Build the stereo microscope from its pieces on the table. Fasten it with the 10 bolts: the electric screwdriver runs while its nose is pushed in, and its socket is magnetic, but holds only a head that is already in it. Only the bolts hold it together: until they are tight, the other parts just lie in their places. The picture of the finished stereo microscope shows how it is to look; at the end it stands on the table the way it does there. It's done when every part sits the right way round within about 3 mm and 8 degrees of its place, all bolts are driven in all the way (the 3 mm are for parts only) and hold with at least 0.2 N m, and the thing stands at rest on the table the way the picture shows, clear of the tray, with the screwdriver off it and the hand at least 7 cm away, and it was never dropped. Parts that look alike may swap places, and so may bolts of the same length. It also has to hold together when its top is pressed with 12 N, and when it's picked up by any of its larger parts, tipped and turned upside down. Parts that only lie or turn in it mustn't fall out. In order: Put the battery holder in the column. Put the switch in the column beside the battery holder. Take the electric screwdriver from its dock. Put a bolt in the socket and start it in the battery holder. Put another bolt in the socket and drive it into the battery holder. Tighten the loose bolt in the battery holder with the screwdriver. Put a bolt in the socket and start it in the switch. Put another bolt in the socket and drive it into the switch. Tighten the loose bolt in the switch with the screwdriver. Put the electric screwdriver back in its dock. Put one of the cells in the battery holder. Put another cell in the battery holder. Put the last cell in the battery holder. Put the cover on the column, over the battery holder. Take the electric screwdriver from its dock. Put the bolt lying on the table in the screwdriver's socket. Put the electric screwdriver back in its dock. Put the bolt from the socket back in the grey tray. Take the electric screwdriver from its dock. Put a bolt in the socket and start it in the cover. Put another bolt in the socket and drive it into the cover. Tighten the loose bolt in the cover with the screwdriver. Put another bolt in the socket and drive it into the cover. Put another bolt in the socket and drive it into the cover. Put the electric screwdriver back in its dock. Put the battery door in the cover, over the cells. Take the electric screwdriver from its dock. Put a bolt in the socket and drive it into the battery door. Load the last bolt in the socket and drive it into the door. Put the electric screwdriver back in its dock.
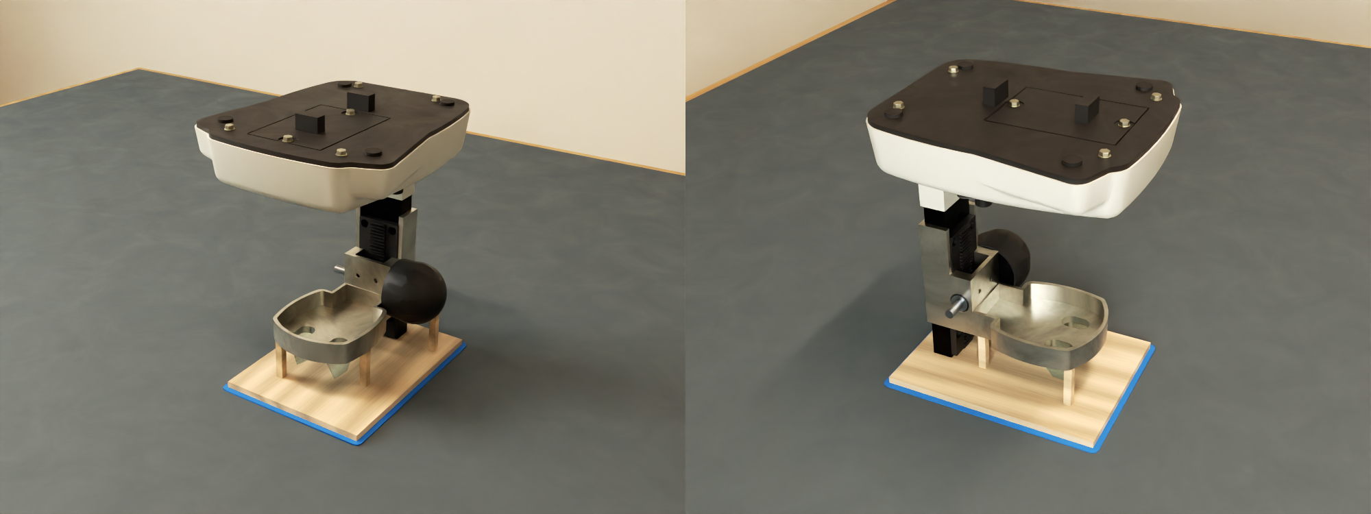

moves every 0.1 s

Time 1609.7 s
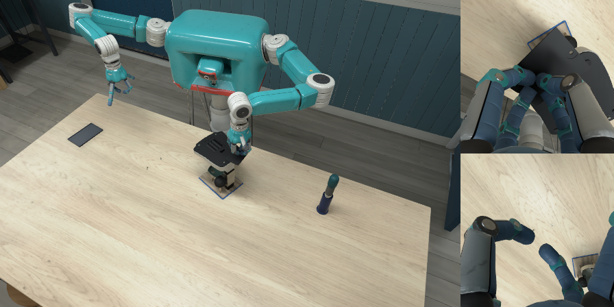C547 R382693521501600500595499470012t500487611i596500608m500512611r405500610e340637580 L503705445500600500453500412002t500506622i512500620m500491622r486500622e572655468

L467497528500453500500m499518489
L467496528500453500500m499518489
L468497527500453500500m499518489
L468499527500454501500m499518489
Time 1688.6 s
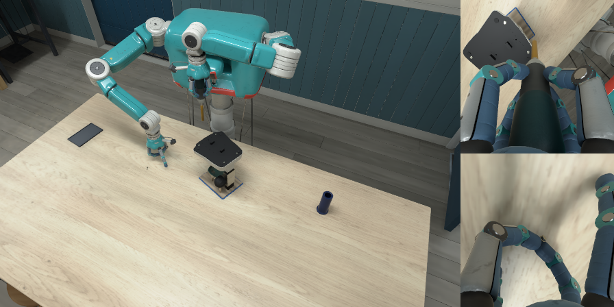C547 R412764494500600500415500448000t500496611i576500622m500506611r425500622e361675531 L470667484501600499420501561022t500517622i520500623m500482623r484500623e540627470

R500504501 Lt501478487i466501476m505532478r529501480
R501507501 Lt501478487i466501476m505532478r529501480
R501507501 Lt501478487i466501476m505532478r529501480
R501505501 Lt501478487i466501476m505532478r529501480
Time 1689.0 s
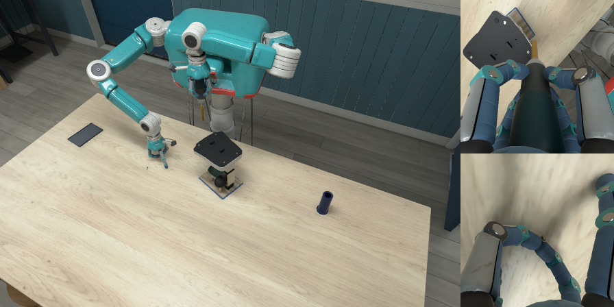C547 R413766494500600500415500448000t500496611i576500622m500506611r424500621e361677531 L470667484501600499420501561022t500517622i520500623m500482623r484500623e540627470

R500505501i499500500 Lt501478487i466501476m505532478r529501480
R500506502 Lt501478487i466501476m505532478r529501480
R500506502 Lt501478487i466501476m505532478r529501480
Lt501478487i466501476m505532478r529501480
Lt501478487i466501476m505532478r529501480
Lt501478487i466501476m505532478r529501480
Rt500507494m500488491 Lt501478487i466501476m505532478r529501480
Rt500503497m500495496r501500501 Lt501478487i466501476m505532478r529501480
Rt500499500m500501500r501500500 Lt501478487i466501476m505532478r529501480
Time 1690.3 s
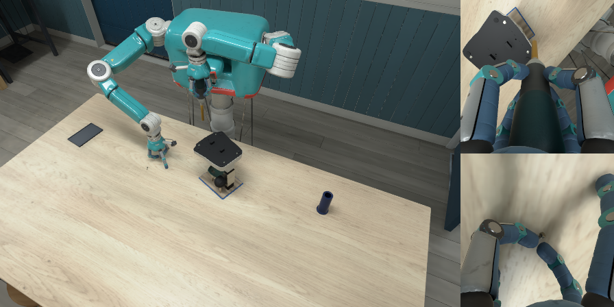C547 R413766494500600499415500448005t500491611i576500621m500510611r422500620e361677531 L470667484501600499420501561022t500517622i520500623m500482623r484500623e540627470

Ri512500494r490500495 Lt501478487i466501476m505532478r529501480
Ri520500488r484500491 Lt501478487i466501476m505532478r529501480
Ri516500490r485500490 Lt501478487i466501476m505532478r529501480
Ri513500490r488500490 Lt501478487i466501476m505532478r529501480
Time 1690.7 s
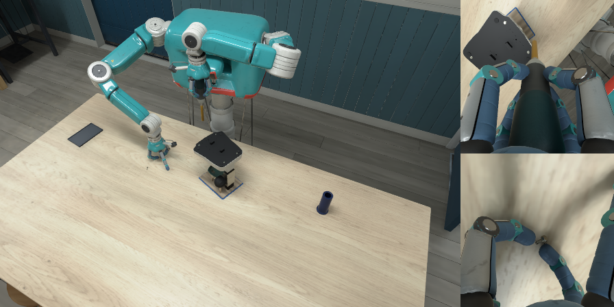C547 R413768494500600500415500448011t500488611i592500612m500512611r408500612e362678531 L470667484501600500420501561022t500517622i520500623m500482623r484500623e540627470

Ri508500493r491500491 Lt501478487i466501476m505532478r529501480
Rr497500497 Lt501478487i466501476m505532478r529501480
Ri502500498r500500501 Lt501478487i466501476m505532478r529501480
Ri499500501 Lt501478487i466501476m505532478r529501480
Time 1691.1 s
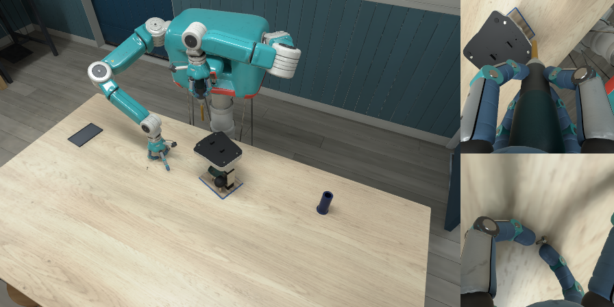C547 R413768495500600500415500448011t500488611i598500606m500512611r401500606e362678531 L470667484501600499420501561022t500517622i520500623m500482623r484500623e540627470

Ri498500502 Lt501478487i466501476m505532478r529501480
Lt501478487i466501476m505532478r529501480
Lt501478487i466501476m505532478r529501480
Lt501478487i466501476m505532478r529501480
Lt501478487i466501476m505532478r529501480
Lt501478487i466501476m505532478r528501480
Lt501478487i466501476m505532478r528501480
Lt501478487i466501476m505532478r528501480
Lt501478487i466501476m505532478r528501480
Lt501478487i466501476m505532478r528501480
Lt501478487i466501476m506532478r528501480
Lt501478487i466501476m506532478r528501480
Lt501478487i466501476m506532478r528501480
Lt501478487i466501476m506532478r528501480
Lt501478487i466501476m506532478r528501480
Lt501478487i466501476m506532478r528501480
Lt501478487i466501476m506532478r528501480
Lt501478487i466501476m506532478r528501480
Lt501478487i466501476m506532478r528501480
Lt501478487i466501476m506532478r528501480
Lt501478487i466501476m506532478r528501480
Lt501478487i466501476m506532478r528501480
Lt501478487i466501476m506532478r528501480
Lt501478487i466501476m506532478r528501480
Lt501478487i466501476m506532478r528501480
Lt501478486i466501475m506532477r528501480
Lt501478486i466501475m506532477r528501480
Lt501478487i466501476m506532478r528501480
Lt501478487i466501476m506532478r528501480
Lt501478487i466501476m506532478r528501480
Lt501478487i466501476m506532478r528501480
Lt501478487i466501476m506532478r528501480
Lt501478487i466501476m506532478r528501480
Lt501478487i466501476m506532478r528501480
Lt501478487i466501476m506532478r528501480
Lt501478487i466501476m506532478r528501480
Lt501478487i466501476m506532478r528501480
R500499501 Lt501478487i466501476m506532478r528501480
R500500500 Lt501478487i466501476m506532478r528501480
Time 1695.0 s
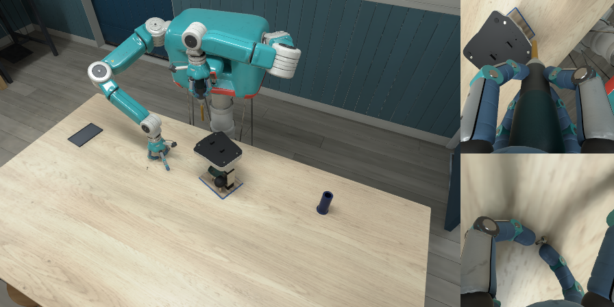C547 R413768494500600500415500448011t500488611i596500608m500512611r405500610e362678531 L470667484501600499420501561022t500517622i520500623m500482623r484500623e540627470

R500500500 Lt501478487i466501476m506532478r528501480
Rt500499501m500501501 Lt501478487i466501476m506532478r528501480
Lt501478487i466501476m506532478r528501480
Lt501478487i466501476m506532478r528501480
Lt501478487i466501476m506532478r528501480
Rm500501502 Lt501478487i466501476m506532478r528501480
Rt500498502 Lt501478487i466501476m506532478r528501480
Lt501478487i466501476m506532478r528501480
R500500501m500502502 Lt501478487i466501476m506532478r528501480
Lt501478487i466501476m506532478r528501480
Lt501478487i466501476m506532478r528501480
Rm500503502 Lt501478487i466501476m506532478r528501480
Lt501478486i466501476m506532477r528501480
Rt500498502 Lt501478486i466501476m506532477r528501480
Lt501478487i466501476m506532478r528501480
Lt501478487i466501476m506532478r528501480
Rm500504502 Lt501478487i466501476m506532478r528501480
Lt501478486i466501476m506532477r528501480
Rt500504501m500497501 Lt501478486i466501476m506532477r528501480
Rm500496501 Lt501478486i466501476m506532477r528501480
Rt500504500 Lt501478487i466501476m506532478r528501480
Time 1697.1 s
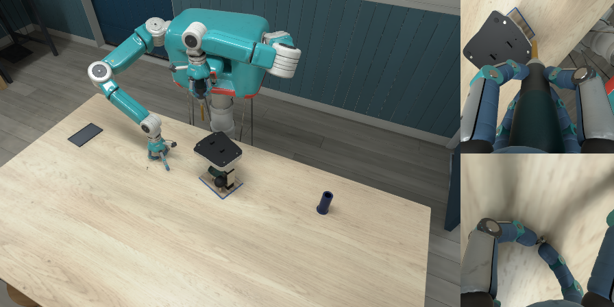C547 R413768494500600500415500448006t500491611i596500608m500510611r405500610e362678531 L470667484501600499420501561022t500517622i520500623m500482623r484500623e540627470

Rt500505500m500495500 Lt501478487i466501476m506532478r528501480
Rt500505500m500495500 Lt501478487i466501476m506532478r528501480
Rt500505500m500495500 Lt501478486i466501476m506532477r528501480
Rt500502500m500497500 Lt501478486i466501476m506532477r528501480
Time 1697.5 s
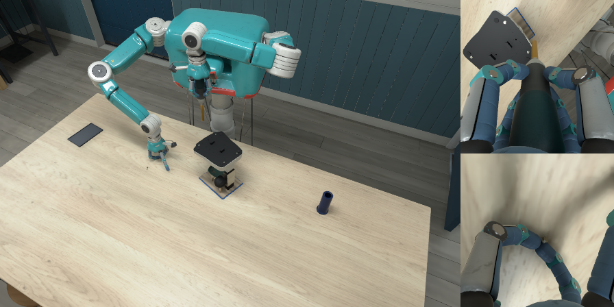C547 R413768494500600500415500448000t500495611i596500608m500507611r405500610e362678531 L470667484501600499420501561022t500517622i520500623m500482623r484500623e540627470

Rt500501498i499500501m500497497r500500499 Lt501478486i466501476m506532477r528501480
Rt500502498i496500503m500496497r502500502 Lt501478487i466501476m506532478r528501480
Rt500503498i495500504m500495497r504500503 Lt501478487i466501476m506532478r528501480
Ri495500504r504500503 Lt501478486i466501476m506532477r528501480
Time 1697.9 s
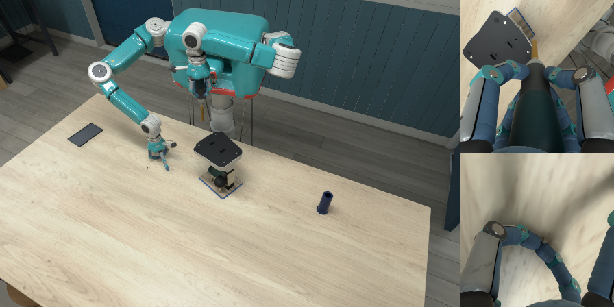C547 R413768494500600500415500448000t500495611i593500611m500507611r407500611e362678531 L470667484501600499420501561022t500517622i520500623m500482623r484500623e540627470

Ri495500504 Lt501478486i466501476m506532477r528501480
Ri495500504r505500504 Lt501478486i466501476m506532477r528501480
Ri495500504r505500504 Lt501478487i466501476m506532478r528501480
Ri495500504 Lt501478487i466501476m506532478r528501480
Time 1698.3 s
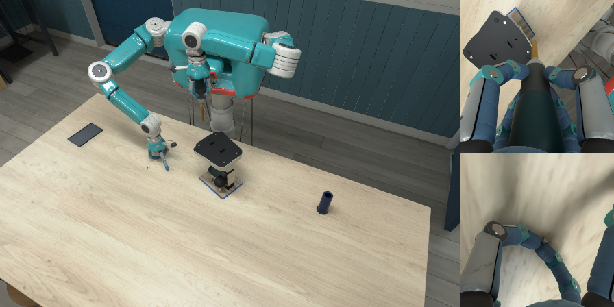C547 R413768494500600500415500448000t500495611i592500612m500506611r408500612e362678531 L470667484501600499420501561022t500517622i520500623m500482623r484500623e540627470

Lt501478486i466501476m506532477r528501480
Ri496500503r504500503 Lt501478486i466501476m506532477r528501480
Ri497500502 Lt501478486i466501476m506532477r528501480
Lt501478486i466501476m506532477r528501480
Ri496500503 Lt501478486i466501476m506532477r528501480
Ri495500504 Lt501478486i466501476m506532477r528501480
Lt501478486i466501476m506532477r528501480
Ri496500503 Lt501478486i466501476m506532477r528501480
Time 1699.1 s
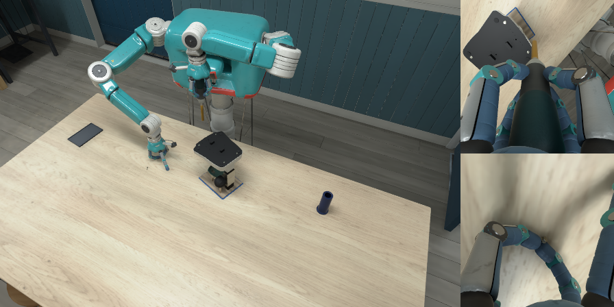C547 R413768494500600500415500448000t500495611i592500613m500506611r408500612e362678531 L470667484501600499420501561022t500517622i520500623m500482622r484500623e540627470

Ri497500502 Lt501478486i466501476m506532477r528501480
Rr505500503 Lt501478486i466501476m506532477r528501480
Lt501478486i466501476m506532477r528501480
Rr505500504 Lt501478486i466501476m506532477r528501480
Rr505500504 Lt501478486i466501476m506532477r528501480
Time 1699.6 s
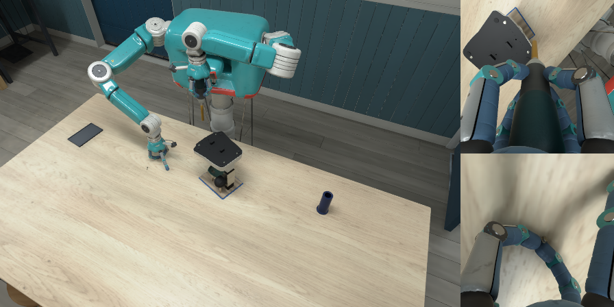C547 R413768494500600499415500448000t500495611i590500614m500506611r408500612e362678531 L470667484501600499420501561022t500517622i520500623m500482622r484500623e540627470

Lt501478486i466501476m506532477r528501480
Rr504500503 Lt501478486i466501476m506532477r528501480
Rr504500503 Lt501478486i466501476m506532477r528501480
Lt501478486i466501476m506532477r528501480
Lt501478486i466501476m506532477r528501480
Lt501478486i466501476m506532477r528501480
Lt501478486i466501476m506532477r528501480
Lt501478486i466501476m506532477r528501480
Lt501478486i466501476m506532477r528501480
Lt501478486i466501476m506532477r528501480
Lt501478486i466501476m506532477r528501480
Rt500504497i499500501m500494496 Lt501478487i466501477m506532478r528501481
Rt500507494m500490492 Lt501478487i466501477m506532478r528501481
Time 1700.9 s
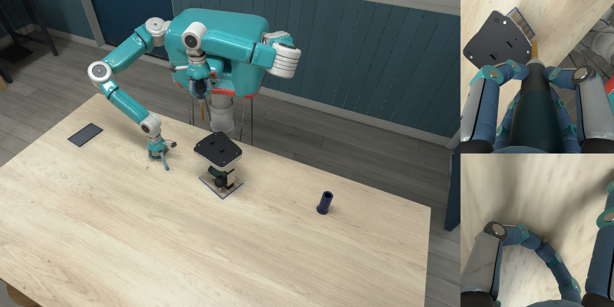C547 R413768494500600499415500448000t500495611i590500614m500506611r408500612e362678531 L470667484501600499420501561022t500517622i520500623m500482623r484500623e540627470

R500500502t500510492i497500502m500486489r505500504 Lt501478487i466501476m506532478r528501480
R500499501i495500503m500486488 Lt501478487i466501476m506532478r528501481
R500496501i495500504 Lt501478487i466501476m506532478r528501481
R500492501i494500504r506500504 Lt501478486i466501476m506532477r528501480
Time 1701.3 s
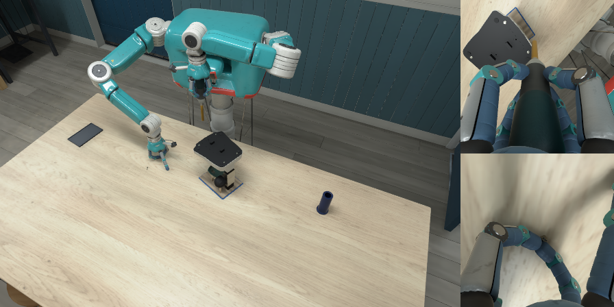C547 R413768494500600500415500448000t500496611i590500614m500506611r410500614e362678531 L470667484501600499420501561022t500517622i520500623m500482623r484500623e540627470

R500489501 Lt501478486i466501476m506532477r528501480
R499488501i496500503r503500502 Lt501478486i466501476m506532477r528501480
R499490501i496500503r504500502 Lt501478487i466501477m506532478r528501481
R500493501r504500502 Lt501478487i466501477m506532478r528501481
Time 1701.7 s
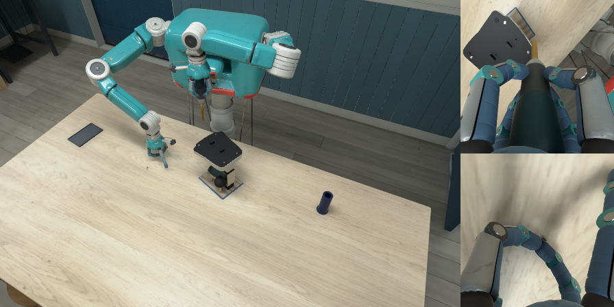C547 R412764494500600500415500448000t500496611i584500618m500506611r416500618e361675532 L470667484501600499420501561022t500517622i520500623m500482623r484500623e540627470

Ri500500499 Lt501478487i466501476m506532478r528501481
Rm500485488r504500502 Lt501478487i466501476m506532478r528501481
Rr504500502 Lt501478487i466501476m506532478r528501481
Rr504500502 Lt501478486i466501476m506532477r528501480
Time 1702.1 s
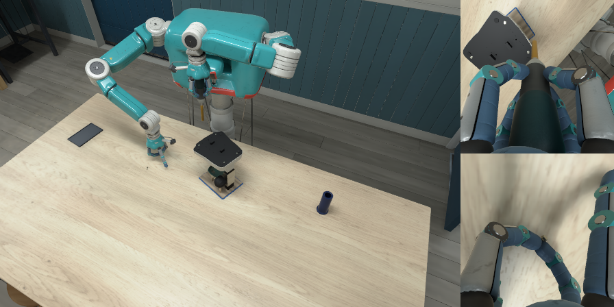C547 R412763494500600500415500448000t500496611i581500620m500506611r422500621e361675532 L470667484501600499420501561022t500517622i520500623m500482623r484500623e540627470

Rr503500501 Lt501478486i466501476m506532477r528501480
Rr503500501 Lt501478486i466501476m506532477r528501480
Rt500509492 Lt501478487i466501477m506532478r528501481
Lt501478487i466501477m506532478r528501481
Lt501478487i466501476m506532478r528501481
Lt501478487i466501476m506532478r528501481
Lt501478487i466501476m506532478r528501481
Lt501478486i466501476m506532477r528501480
Lt501478486i466501476m506532477r528501480
R500497501500501500500 Lt501478486i466501476m506532477r528501480
R500492502500504499500 Lt501478487i466501477m506532478r528501481
R499488502500512498500 Lt501478487i466501477m506532478r528501481
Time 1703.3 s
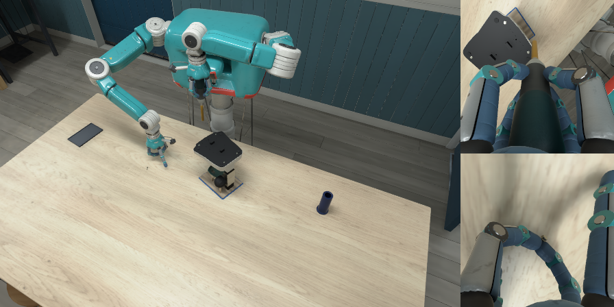C547 R412762495501600500413500450000t500496611i580500620m500506611r425500622e360674532 L470667484501600500420501561022t500517622i520500623m500482623r484500623e540627470

R498487502499527495500 Lt501478486i466501476m506532477r528501480
R498489503499540493500 Lt501478487i466501476m506532478r528501481
R497491503501546491500 Lt501478486i466501476m506532477r528501480
R496491503502547490500 Lt501478486i466501476m506532477r528501480
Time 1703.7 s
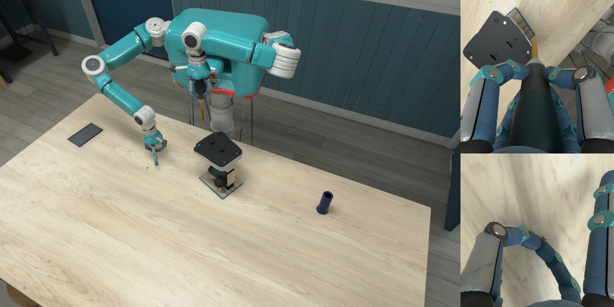C547 R411758495509600497400509500000t500496611i580500620m500506611r425500622e355675538 L470667484501600500420501561022t500517622i520500623m500482623r484500623e540627470

R497491502504548490500 Lt501478486i466501476m506532477r528501480
R498491502505548490500e489502516 Lt501478487i466501477m506532478r528501481
R497492502507548489500 Lt501478487i466501477m506532478r528501481
R497492503508547488500 Lt501478487i466501476m506532478r528501481
